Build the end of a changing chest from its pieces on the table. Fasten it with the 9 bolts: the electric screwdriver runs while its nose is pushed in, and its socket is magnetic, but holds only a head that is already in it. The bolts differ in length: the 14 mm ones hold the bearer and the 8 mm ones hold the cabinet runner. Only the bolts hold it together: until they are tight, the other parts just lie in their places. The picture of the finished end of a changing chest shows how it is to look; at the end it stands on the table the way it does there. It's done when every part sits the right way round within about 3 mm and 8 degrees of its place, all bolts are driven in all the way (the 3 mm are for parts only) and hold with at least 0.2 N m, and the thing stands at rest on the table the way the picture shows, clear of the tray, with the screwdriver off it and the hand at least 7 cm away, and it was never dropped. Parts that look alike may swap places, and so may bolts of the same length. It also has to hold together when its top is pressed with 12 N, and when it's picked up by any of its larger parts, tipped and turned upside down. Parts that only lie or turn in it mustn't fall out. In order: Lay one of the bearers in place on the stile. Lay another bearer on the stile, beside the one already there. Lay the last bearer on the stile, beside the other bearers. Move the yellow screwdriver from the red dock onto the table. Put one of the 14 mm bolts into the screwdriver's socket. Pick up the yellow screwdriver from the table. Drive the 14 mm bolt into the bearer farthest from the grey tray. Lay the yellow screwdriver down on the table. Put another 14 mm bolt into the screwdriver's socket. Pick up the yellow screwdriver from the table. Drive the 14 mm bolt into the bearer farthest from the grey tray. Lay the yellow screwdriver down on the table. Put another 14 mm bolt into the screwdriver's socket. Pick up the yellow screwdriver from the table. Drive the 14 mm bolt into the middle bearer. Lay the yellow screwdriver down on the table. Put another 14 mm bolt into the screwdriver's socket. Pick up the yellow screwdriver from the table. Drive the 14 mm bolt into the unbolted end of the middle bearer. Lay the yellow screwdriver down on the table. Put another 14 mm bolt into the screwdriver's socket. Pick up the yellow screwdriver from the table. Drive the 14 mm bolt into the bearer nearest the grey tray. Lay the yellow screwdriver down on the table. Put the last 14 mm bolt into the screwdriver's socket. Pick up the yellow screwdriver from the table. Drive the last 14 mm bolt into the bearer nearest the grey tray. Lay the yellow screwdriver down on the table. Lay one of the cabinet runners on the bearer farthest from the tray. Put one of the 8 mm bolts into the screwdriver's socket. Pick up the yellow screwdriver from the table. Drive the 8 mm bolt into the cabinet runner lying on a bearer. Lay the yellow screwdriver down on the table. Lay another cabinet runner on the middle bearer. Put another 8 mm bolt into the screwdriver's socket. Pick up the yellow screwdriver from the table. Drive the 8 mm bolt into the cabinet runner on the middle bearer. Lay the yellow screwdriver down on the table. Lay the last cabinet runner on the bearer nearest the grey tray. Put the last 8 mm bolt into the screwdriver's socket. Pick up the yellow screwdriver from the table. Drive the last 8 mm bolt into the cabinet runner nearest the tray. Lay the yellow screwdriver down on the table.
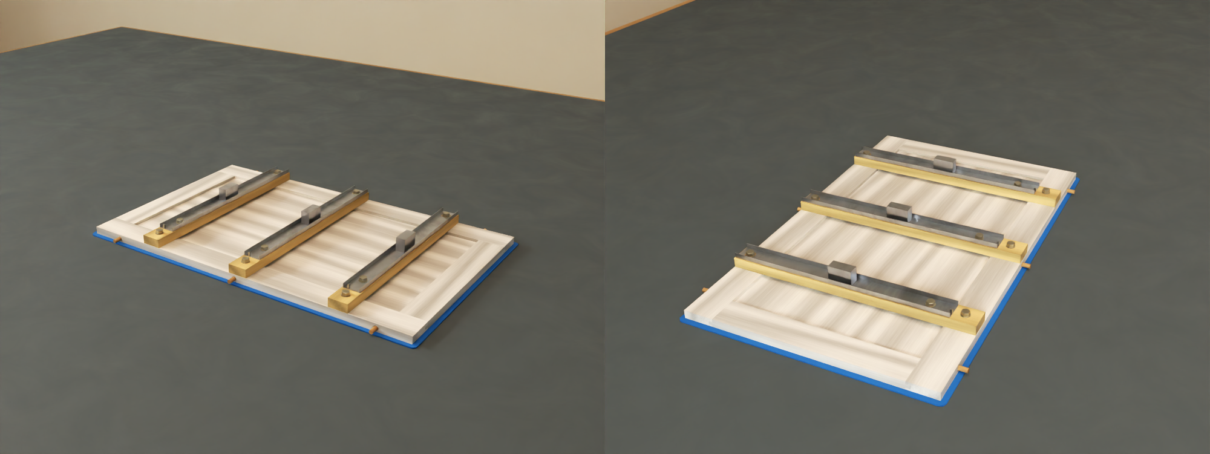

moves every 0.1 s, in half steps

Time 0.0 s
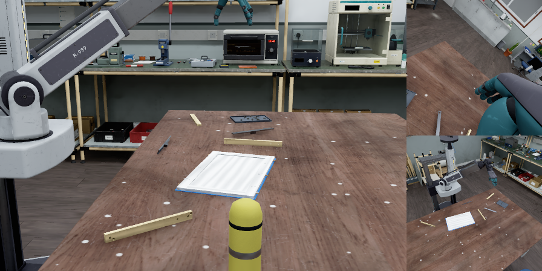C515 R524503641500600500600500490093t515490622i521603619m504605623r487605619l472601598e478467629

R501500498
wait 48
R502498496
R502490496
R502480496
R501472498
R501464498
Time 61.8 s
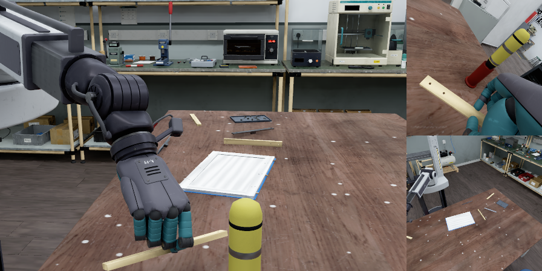C515 R485576382500600500554500416000t518535604i519560604m507533570r492528564l483531557e450522425

B512460499
B508474500
hold
hold
hold
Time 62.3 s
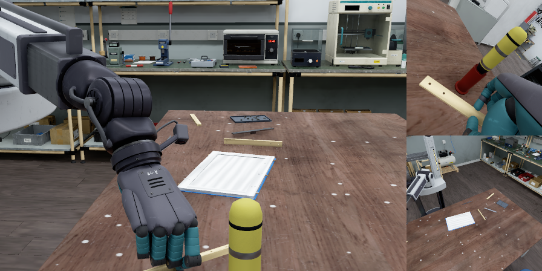C515 R486576373500600500554500416000t518535604i519560604m507533570r492528564l483531557e452522413

hold
hold
hold
hold
hold
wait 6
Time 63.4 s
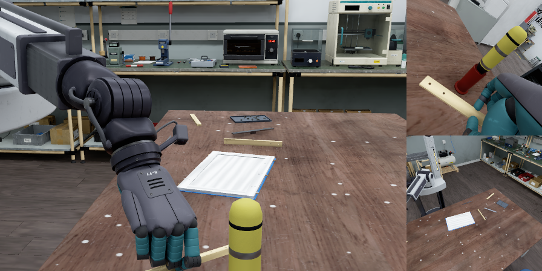C515 R486576373500600500554500416000t518535604i519560604m507533570r492528564l483531557e452522413

R503500504500498500500
R504502509500496500500
R508502520502492501500
R512502533502486501500
R517504547502480501500
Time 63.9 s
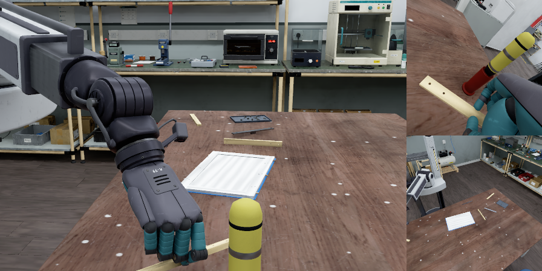C515 R488577378500600501560501420000t518535604i519560604m507533570r492528564l483531557e452522415

R520506557502474501500
R524506564504472502500
R525506569504470502500
R524506571504470502500
R524506571504470502500
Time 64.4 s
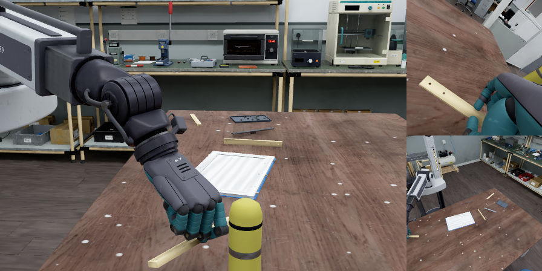C515 R494579396498600502579503439000t518535604i519560604m507533570r492528564l483531557e453523425

R523506570504470502500
R522506572503468504500
R522506572503470504500
R522506572505470503500
R522506572505470503500
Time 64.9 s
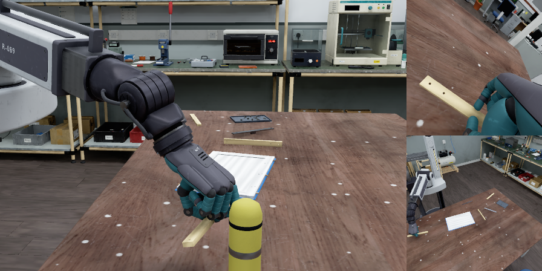C515 R499580415494600503593507463000t518535604i519560604m507533570r492528564l483531557e456523435

R521506574503468504500
R519508573503468504500
R519508573503470504500
R519506573503470504500
R519506573503470504500
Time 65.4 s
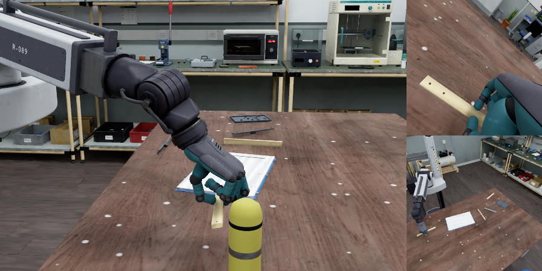C515 R504582435490599501599510491000t518535604i519560604m507533570r492528564l483531557e460524445

R517506572503470504500
R516506573503470504500
R516506573501470503500
R516506573501470503500
R515506573503468504500t500508494
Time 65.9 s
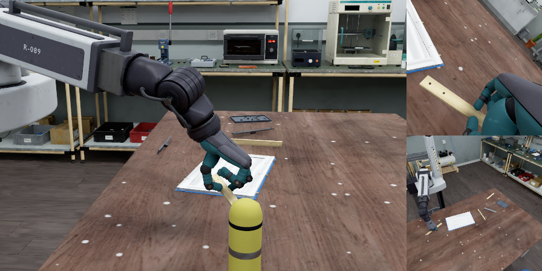C515 R508583455486599498597514518000t518535604i519560604m507533570r492528564l483531557e466525456

R513506572503470504500
R513506572501470503500
R513508572501470503500
R514508570500470504500
R512508569500472504500
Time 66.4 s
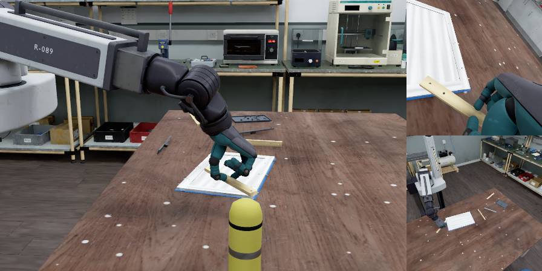C515 R511585474484599493588517545000t517535604i519561604m507533570r492528564l483531557e472526468

R511506566501472503500
R508506567501472503500
R509506565501474503500
R510506564501474503500
R509506561499474502500t501507495
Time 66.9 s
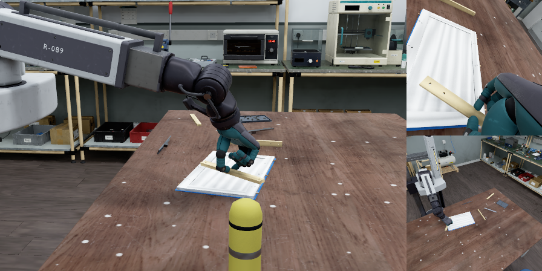C515 R513587491484598489574519565000t517535604i519561604m507533570r492528564l483531557e478527479

R507506562499474502500
R507506562500474504500
R508506560501476503500
R507504557499476502500
R505504556499476502500
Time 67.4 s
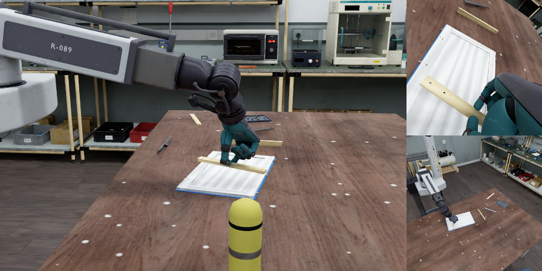C515 R514588507485597483556522580000t518535604i519561604m507533570r492528564l483531557e484528492

R507506557499476502500
R504506558499476502500
R503506555499476502500t500507495
R502508548499478502500
R502512539499482502500
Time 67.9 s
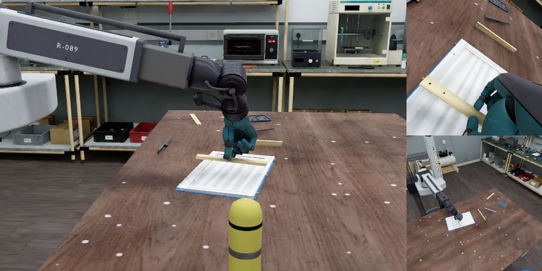C515 R515590522488597478537525589000t517535604i519561604m507533570r492528564l483531557e490529504

R503516529499488502500
R503518517500492500500
R502518510
R501516503
R501510498
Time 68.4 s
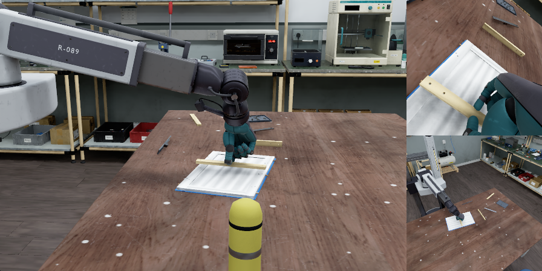C515 R515595526489597477533525591000t517535604i519561604m507533570r492528564l483531557e491533509

R501506498
hold
hold
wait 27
R501504498501500503500
R500506500503502504500
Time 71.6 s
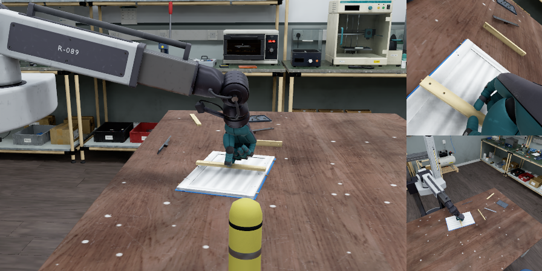C515 R515596526488597478533525591000t517535604i519561604m507533570r492528564l483531557e492534509

R500508500
R501508498
R501506498
hold
R500502500
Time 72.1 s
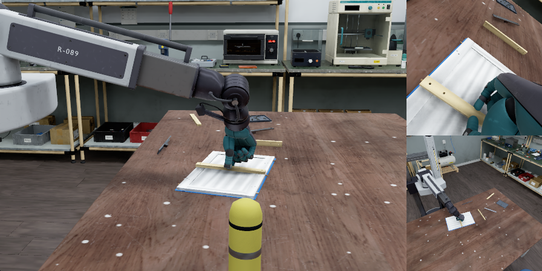C515 R515597526487597479533525591000t517535604i519561604m507533570r492528564l483531557e492535508

hold
R501500498
hold
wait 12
Rt501507495
hold
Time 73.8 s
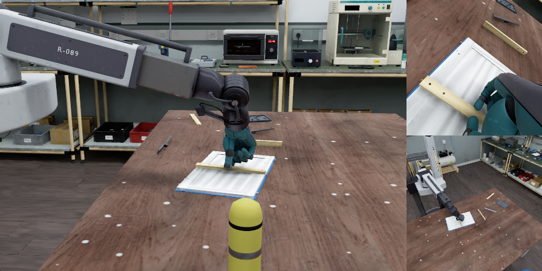C515 R515597526487597479533525591000t518535604i519561604m507533570r492528564l483531557e492535508

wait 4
R501500498499500502500
hold
hold
hold
R501502498
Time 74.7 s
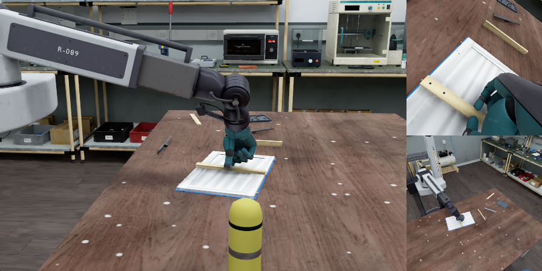C515 R515597526486597478533525591000t518535604i519561604m507533570r492528564l483531557e492535509

R499502497
hold
R501500498
R503500499
hold
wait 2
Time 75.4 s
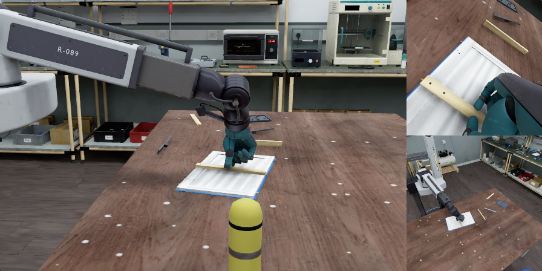C515 R515598526486597478533525591000t518535604i519561604m507533570r492528564l483531557e492536508

Rt500504498i500497499r500500499
Rt499500500i500501500r500500501l500501500
Rt500499500r499500500l500500499
Ri500501500r500500499l500499500
Rt501498500i500501500r500500499l500499500
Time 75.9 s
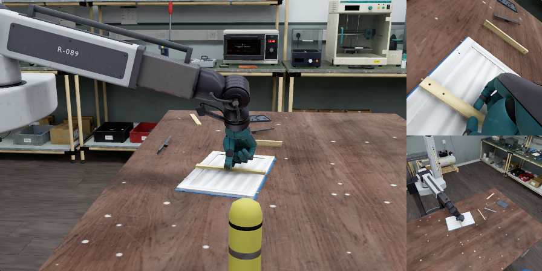C515 R515598526486597478533525591000t517534604i519562604m507533570r492528565l483531556e492536508

Ri500501500
Rt500496500i499504501
Rm500500505r500501504l500500505
Rm500501511r500500503l500499506
Ri500501500m500501511r499502509l500501507
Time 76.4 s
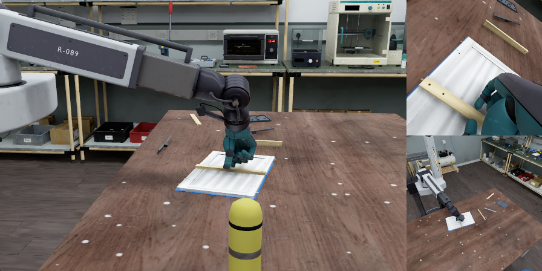C515 R515598526486597478533525591004t518530604i518566605m507533577r492529568l483530561e492536508

Rm500503510l500500504
Rm500501503r499501504l500502508
Rm500501503r500501505
Rm499501503r500501503l500501503
Rr500501503l500501502
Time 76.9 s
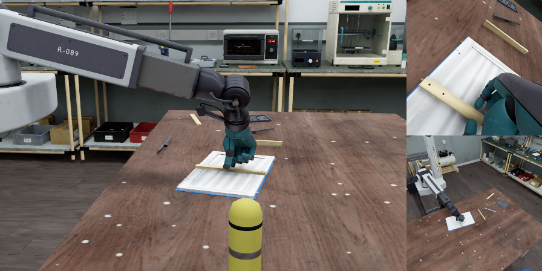C515 R515598526486597478533525591006t518530604i518566605m506535584r491531577l482532568e492536508

Rm500501503l500501502
Rm500501502
R501498498
R501494498t500498500i500502500l500500501
R501486498l500500501
R504478497502500501500
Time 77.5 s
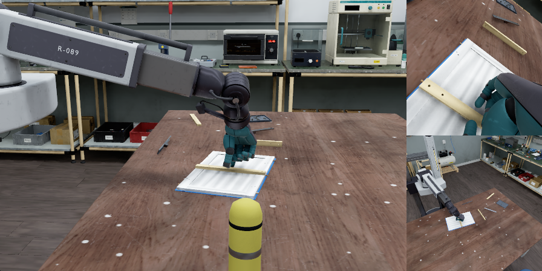C515 R515596526486597478533525591008t518528604i518567605m506536587r491531578l482532570e492534508

R516474495503500504500l500500501
R532474490503500504500
R551478483504500505500
R562482480508500506500
R567484478508500506500
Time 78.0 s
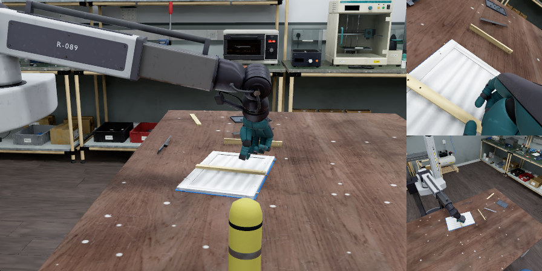C515 R526590523482597483532522592009t518528604i518568605m506536587r491531578l482532570e504530504

R562484480506498505500
R546488485504498505500
R528494489503500504500
R512498495
hold
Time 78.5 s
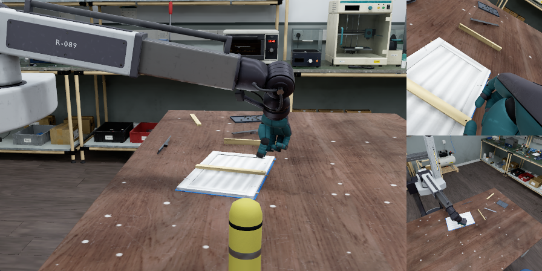C515 R535587520479597485531521593009t518528604i518568605m506536587r491531578l482532570e516529500

hold
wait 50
R501498498
R501490498
R501480498
R501466498
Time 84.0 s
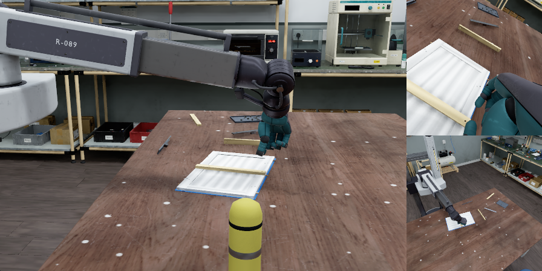C515 R535585520479597485531521593009t518528604i518568605m506536587r491531578l482532570e516527500

R499454497
R499458497
R501470498
R501486498
R501496498
